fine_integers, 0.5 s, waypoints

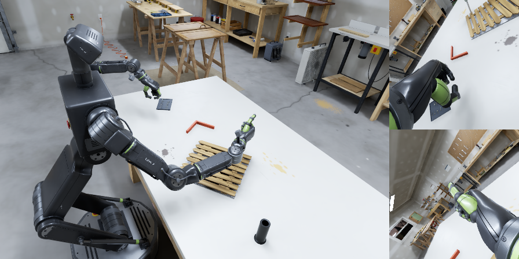R 682 -195 231, 26 96 8, 96 -27 9, 0, tips 68 94 79, 22 42 74, 5 37 69, -11 35 66, -29 44 73. L 399 290 172, 0 0 -100, -82 58 0, 4, tips 17 -33 106, 18 -61 108, 7 -44 74, -10 -41 66, -21 -39 59. Base. Camera -55 -1000 942, 41 70 -59, 88 -48 4
68201,-19457,23069,-13030,-10995,-15105,0,6797,9354,7906,2169,4192,7367,477,3739,6874,-1119,3520,6638,-2876,4356,7322,39923,29009,17213,14442,-27894,-8,403,1735,-3314,10606,1816,-6070,10775,655,-4363,7428,-1002,-4068,6569,-2136,-3944,5926,0,0,0

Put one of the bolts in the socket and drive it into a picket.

68219,-19477,22462,-13067,-11035,-15081,21,6472,9523,7938,2179,4264,7020,476,3929,6465,-1133,3656,6297,-2882,4361,7218,39877,29040,17222,14446,-27894,-5,384,1735,-3276,10669,1815,-6059,10765,653,-4371,7446,-1001,-4068,6534,-2155,-3953,5861,-2,-6,-3
